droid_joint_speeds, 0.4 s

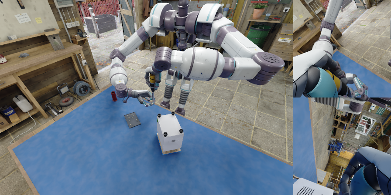R joints 51 40 -69 95 -41 61 6, 516 63 192, 24 94 -23, -97 26 6, 0, tips 24 50 133, 28 67 135, 9 54 84. L joints 82 49 -74 114 109 -71 -50, 509 68 354, 1 -1 -100, 34 94 -1, 27, tips 22 -32 153, 34 -78 154, 9 -81 154. Torso joints 563. Base. Camera 1087 481 843, -60 -49 -64, -60 80 -5

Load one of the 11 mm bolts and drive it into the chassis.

[-0.11, 0.03, 0.06, 0.09, 0.09, -0.18, 0.03, 1.00, 0.000, 0.000, 0.000, 0.000, 0.000, 0.000, 0.000, 0.000, 0.000, 0.00, 0.00, 0.00, 0.00, 0.00, 0.00, 0.00, 0.90, 0.000, 0.000, 0.000, 0.000, 0.000, 0.000, 0.000, 0.000, 0.000, 0.000, 0.000, 0.000, 0.000]
